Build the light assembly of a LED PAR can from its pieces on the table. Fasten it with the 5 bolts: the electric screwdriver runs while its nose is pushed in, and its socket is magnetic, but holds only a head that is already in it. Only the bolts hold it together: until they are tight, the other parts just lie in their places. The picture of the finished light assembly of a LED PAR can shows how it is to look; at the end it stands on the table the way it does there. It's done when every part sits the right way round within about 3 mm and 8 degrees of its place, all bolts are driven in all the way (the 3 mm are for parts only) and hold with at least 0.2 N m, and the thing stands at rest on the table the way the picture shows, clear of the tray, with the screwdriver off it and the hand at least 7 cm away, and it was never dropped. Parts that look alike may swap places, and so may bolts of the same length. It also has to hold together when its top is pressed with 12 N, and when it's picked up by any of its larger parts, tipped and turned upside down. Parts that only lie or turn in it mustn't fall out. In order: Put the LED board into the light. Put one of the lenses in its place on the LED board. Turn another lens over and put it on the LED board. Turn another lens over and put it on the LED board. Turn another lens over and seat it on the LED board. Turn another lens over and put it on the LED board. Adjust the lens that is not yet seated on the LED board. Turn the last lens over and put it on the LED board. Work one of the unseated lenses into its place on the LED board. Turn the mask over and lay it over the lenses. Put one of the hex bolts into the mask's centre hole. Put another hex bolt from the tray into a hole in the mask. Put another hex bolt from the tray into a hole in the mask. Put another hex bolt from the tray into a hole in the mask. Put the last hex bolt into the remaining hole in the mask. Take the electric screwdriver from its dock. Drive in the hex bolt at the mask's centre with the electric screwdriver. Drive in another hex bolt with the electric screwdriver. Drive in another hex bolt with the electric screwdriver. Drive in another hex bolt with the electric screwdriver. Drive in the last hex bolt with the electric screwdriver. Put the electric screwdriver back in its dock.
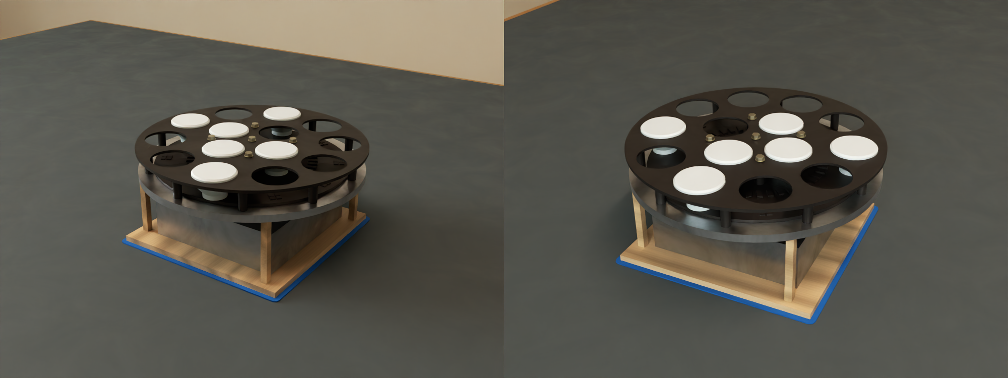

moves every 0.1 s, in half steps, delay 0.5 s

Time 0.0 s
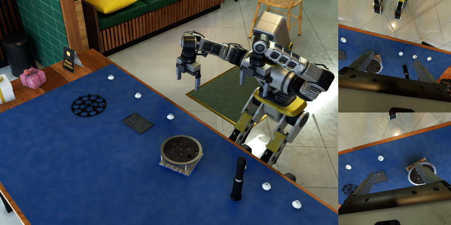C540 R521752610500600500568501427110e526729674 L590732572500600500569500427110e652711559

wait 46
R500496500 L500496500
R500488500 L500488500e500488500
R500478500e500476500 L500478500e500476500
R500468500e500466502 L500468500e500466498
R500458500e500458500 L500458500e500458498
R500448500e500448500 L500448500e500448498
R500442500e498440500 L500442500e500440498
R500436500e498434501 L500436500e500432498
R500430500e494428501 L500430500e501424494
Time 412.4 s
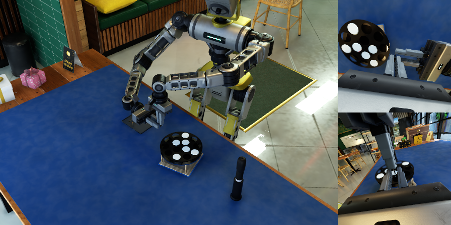C540 R489780568573508432431500427015e462761675 L490777568500600500434500575006e562713571

R475520543536502521500 L569514453
R476528548543504527510 L567514455
R473530551546506530500 L557516460
R470530554549508528500 L545520468
R468530556549508528500 L530524477
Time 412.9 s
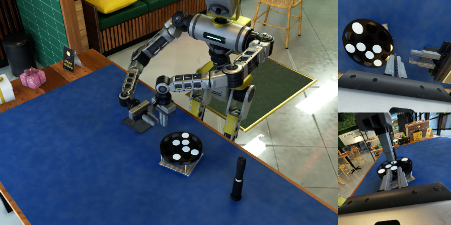C540 R484781574572515432431502427015e458758681 L495777565500600499434500575006e567712567

R468528556546510530500 L520526484
R466526555546512532500 L510524492
R466526555546512532500 L503522495
R464528555543512533500 L499518498
R461526556543514535500 L498514500
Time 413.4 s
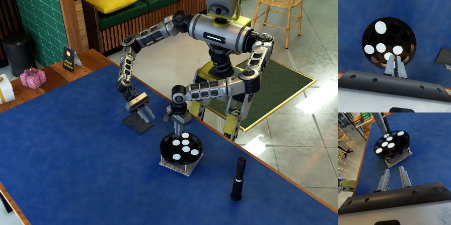C540 R477788587561555443426512434025e447742689 L511782554500600500434500575006e582714560

R463522559541516535500
R465520559539516534500 L500502500
R468522556534514531500
R471524551527510525500e498490491
R477528544517506516500
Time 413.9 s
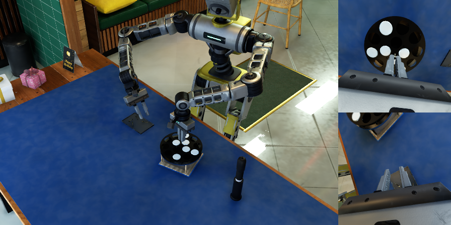C540 R468795602534588468416514448025e443731690 L514788552500600500434500575006e584717559

R483530535508502508500
R489534526505502503500
R493534513
R497528505500500500500
R498518501
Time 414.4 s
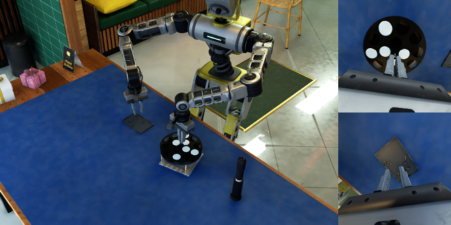C540 R459801617504600496407502462025e442727687 L514789552500600500434500575006e584717559

R500510500
R500504500
hold
hold
hold
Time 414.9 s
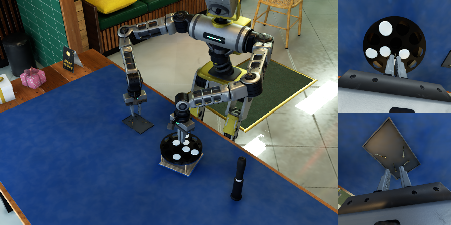C540 R456810623500600501407500464025e443729689 L514789552500600500434500575006e584717559

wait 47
L501504496
hold
L500504498
hold
L500504500
L500504500
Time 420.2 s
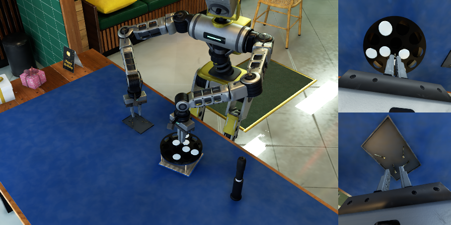C540 R456811623500600500407500464025e443730689 L514789552500600500434500575006e584717559

L500504500
L500504500
L500504500
L500500500
hold
